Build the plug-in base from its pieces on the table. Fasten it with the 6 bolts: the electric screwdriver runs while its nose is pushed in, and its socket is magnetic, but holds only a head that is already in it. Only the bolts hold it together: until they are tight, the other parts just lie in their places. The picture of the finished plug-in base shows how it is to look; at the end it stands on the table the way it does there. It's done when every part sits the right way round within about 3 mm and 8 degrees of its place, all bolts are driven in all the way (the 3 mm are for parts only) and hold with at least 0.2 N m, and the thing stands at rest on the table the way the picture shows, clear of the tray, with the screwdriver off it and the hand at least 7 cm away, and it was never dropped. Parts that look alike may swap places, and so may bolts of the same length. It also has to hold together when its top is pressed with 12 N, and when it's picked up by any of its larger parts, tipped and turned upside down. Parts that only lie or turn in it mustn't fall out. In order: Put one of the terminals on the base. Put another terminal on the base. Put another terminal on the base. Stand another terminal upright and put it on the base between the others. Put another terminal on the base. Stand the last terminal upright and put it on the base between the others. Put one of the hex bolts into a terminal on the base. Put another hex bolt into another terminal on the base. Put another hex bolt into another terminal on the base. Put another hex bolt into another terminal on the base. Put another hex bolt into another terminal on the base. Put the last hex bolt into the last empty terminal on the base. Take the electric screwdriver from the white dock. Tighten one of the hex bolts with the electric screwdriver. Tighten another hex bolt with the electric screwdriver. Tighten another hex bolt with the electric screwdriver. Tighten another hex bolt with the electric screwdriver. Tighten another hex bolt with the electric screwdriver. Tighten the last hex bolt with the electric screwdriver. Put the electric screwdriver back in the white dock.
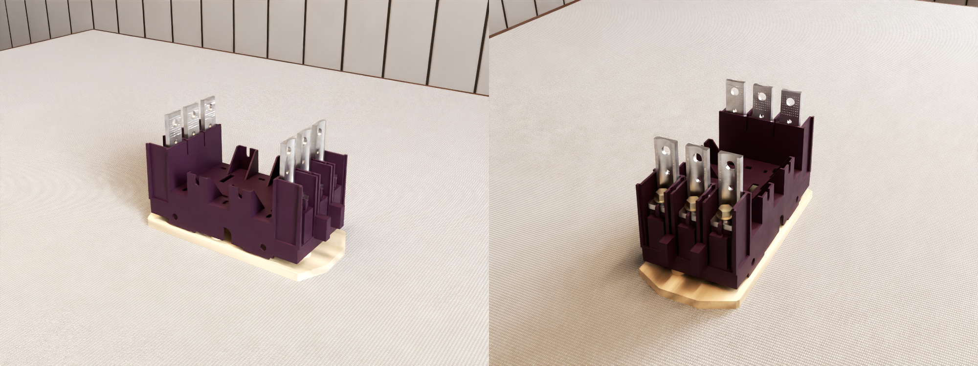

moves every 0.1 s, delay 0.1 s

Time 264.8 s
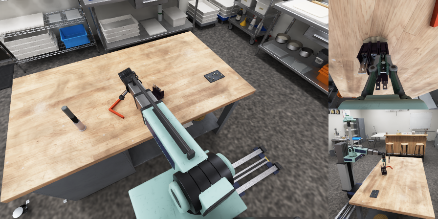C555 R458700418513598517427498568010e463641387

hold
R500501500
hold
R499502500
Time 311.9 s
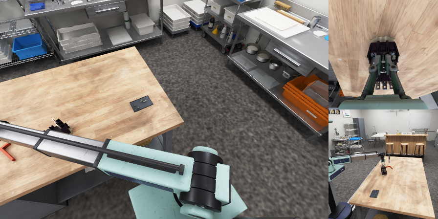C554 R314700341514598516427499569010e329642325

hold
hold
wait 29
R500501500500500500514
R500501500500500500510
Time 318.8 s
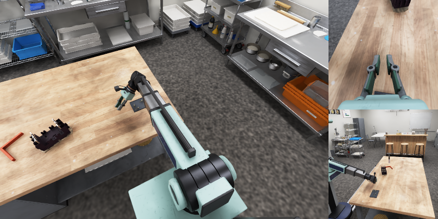C554 R429703402437561453440500580017e474662406

R553521528491502511500
R551522526491502511500
R545521523493502510500
R537519519494501508500
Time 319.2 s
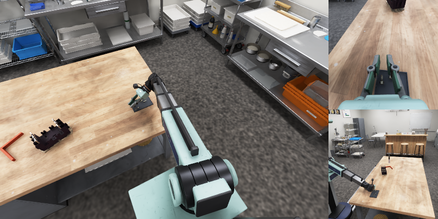C554 R445709410429548449442500582017e489672415

R526515514496501506500
R515511508
R507506504
hold
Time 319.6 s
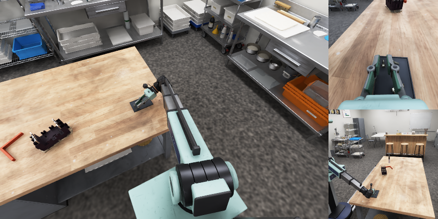C554 R454714415425541448443500582017e500682421

hold
hold
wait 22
R500502500
R500505500
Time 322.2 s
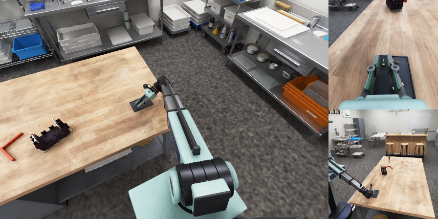C554 R454715415425541448443500582017e500682422

R501509500
R501512500
R501512501499501500500
R501510501
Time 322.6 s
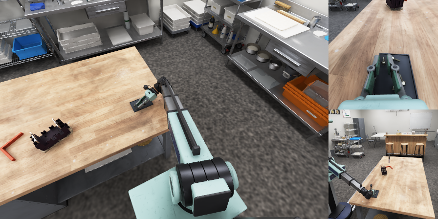C554 R454718415425541448443500582017e501686422

R501506501
hold
R500501500
R500501500500500500496
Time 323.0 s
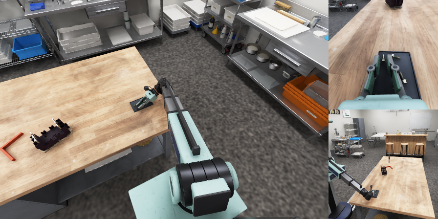C554 R454720415425541448444501583017e501687422

hold
hold
hold
R499500499
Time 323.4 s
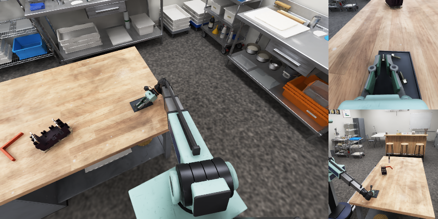C554 R454720415425541448444501583013e501687422

R498500499
R497500498
hold
hold
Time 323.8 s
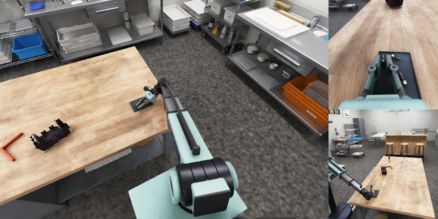C554 R454720415425541448444501583013e500687422

R500500500500500500494
R500500500500500500494
R500500500500500500487
hold
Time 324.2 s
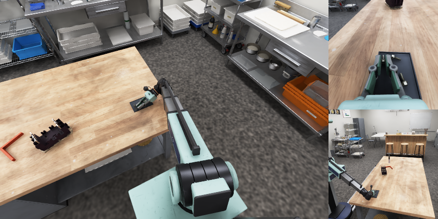C554 R453720415425541448444501583010e500687421

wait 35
R500499500
R500497500
R499494499
R496491497501500499500
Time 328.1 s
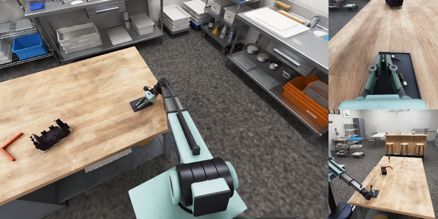C554 R453719415425541448444501583010e500686421

R491488495502499498500
R482486490504499495500
R472484484505499493500
R461483477506498491500
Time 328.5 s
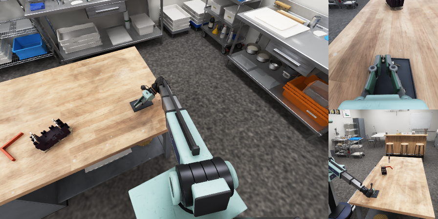C554 R448715412427546449443500582010e494680418

R454483473507498490500
R449483471509498489500
R448483470509498488500
R448483470509498488500
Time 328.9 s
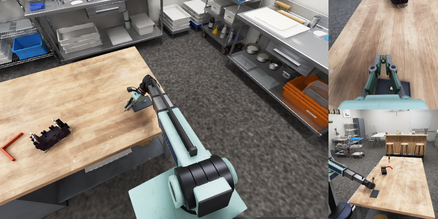C554 R434710403434558452441500581010e481671410

R448483470509498488500
R447483469509498488500
R447483469509498489500
R446484468509498489500
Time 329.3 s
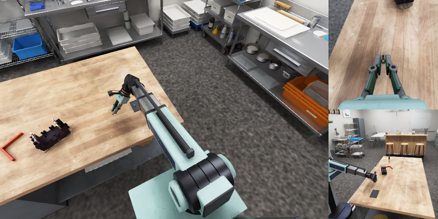C554 R416704393446572457439501579010e461658397

R446484468510497489500
R446484468510497488500
R446483469510498488500
R447483469509498489500
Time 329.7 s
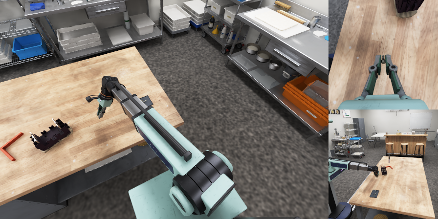C554 R397698382458584465436500577010e439648384

R448484469509498489500
R448484469510497489500
R447485469510497489500
R446484468510497489500
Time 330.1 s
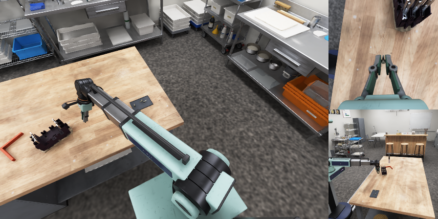C554 R377692370473593476434500575010e411637368

R447484467510498489500
R447483468510498489500
R447484468510498490500
R447485469510497490500
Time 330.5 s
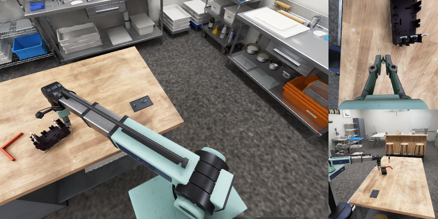C554 R361687360485598486432500573010e393631357

R447485469510497489500
R447485469510497489500
R446484469511498489500
R447485468511498490500
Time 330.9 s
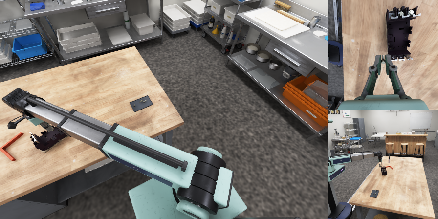C554 R340681349500600499429500571010e363624339

R448486468511498490500
R453493471510498491500
R459500475508498492500
R470512481506498494500
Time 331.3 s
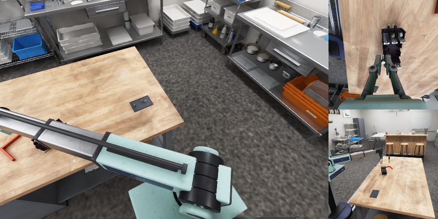C554 R325678339510599510428500569010e345622328

R479523487504499496500
R489532494
R495536497
R499533499
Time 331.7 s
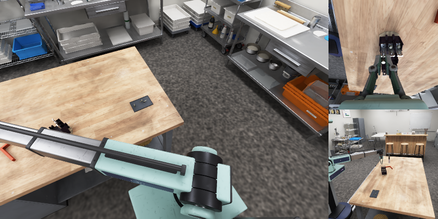C554 R317687335514598515427500568010e333631320

R500528500
R500520500
R500513500
hold
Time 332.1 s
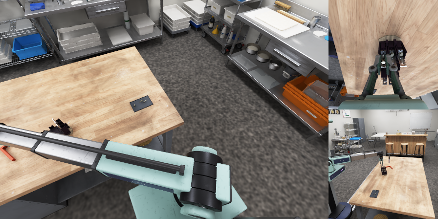C554 R318695335514598515427500568010e333637320

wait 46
R501501501
R501502501
R502504502
R502505503501500500500
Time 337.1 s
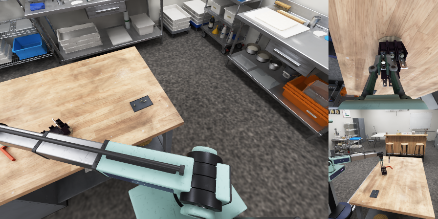C554 R318696335514598515427500568010e333639320

R502506503
R502506503
R501505501
R500504501
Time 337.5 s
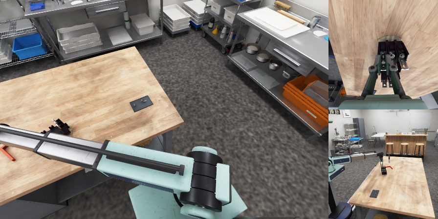C554 R318698336514598516427499568010e334641321

R500503500
R501502501
hold
R500500501
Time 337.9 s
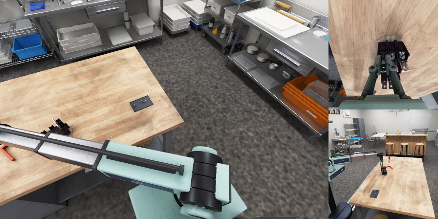C554 R319699336514598516427499568010e334641321

hold
R499500500
hold
R499500499
hold
R500500498
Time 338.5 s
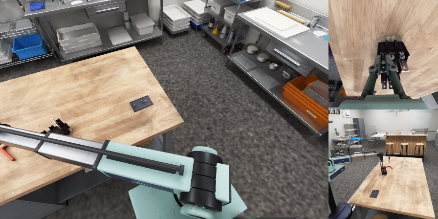C554 R318699336514598516427499569010e334641321

hold
R501501499
R502501500
hold
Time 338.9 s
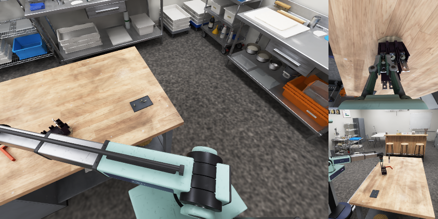C554 R318699336514598516427499568010e334642321

R501500501
R500500502
hold
R500500501
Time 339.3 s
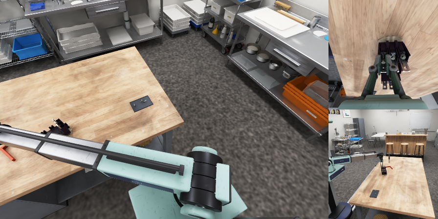C554 R319699336514598516427499568010e334642321

hold
R500501500
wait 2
R499501500
hold
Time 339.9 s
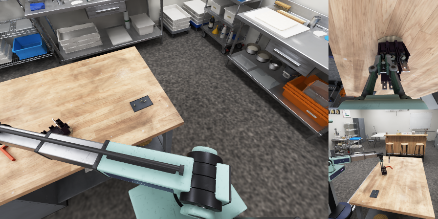C554 R319700336514598516427499568010e334642321

hold
hold
hold
hold
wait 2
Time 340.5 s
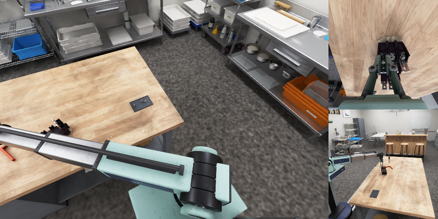C554 R318700336514598516427499568010e334642321

hold
hold
R501500499
hold
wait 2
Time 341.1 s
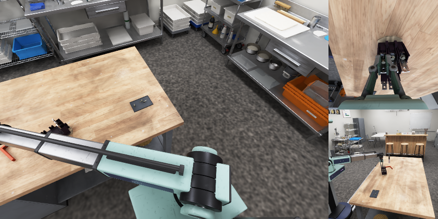C554 R318700336514598516427499568010e334642321

hold
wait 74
R500500500500500500514
R500500500500500500510
hold
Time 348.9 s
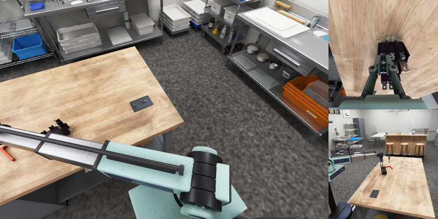C554 R319700336514598516427499568012e334642321

hold
hold
R500499500
R499497500
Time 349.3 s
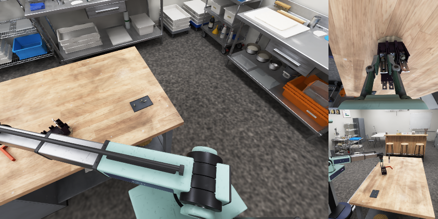C554 R319700336514598516427499568020e334642321

R499492499
R499487499
R500480499
R502475501500499500500
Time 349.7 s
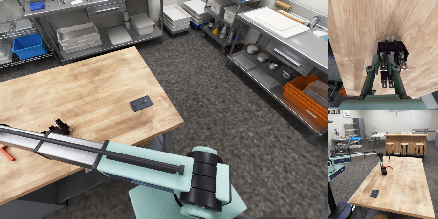C554 R318697336514598516427499568020e334640321

R507474504500496500500
R513477508499492500500
R521483513499487500500
R528489518499482501500
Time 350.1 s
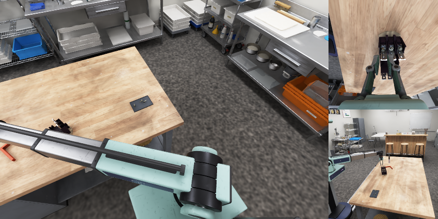C554 R320689337513598516424499565020e336632321

R533496521499479501500
R536500524499478501500
R537502524499477500500
R538503524499477500500
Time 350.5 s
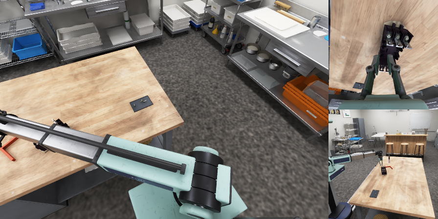C554 R331687344508598517411499546020e349630326

R538503524499477500500
R538503524499477500500
R537504524499477500500
R537504524498477500500
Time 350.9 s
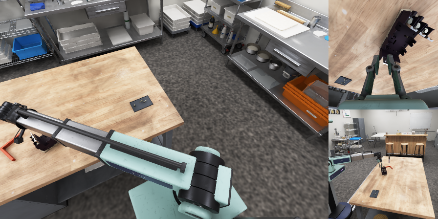C554 R344688352503598518402500520020e365631333

R537504524498477500500
R537504524498477500496
R537504523499476500500
R537504524499476500500
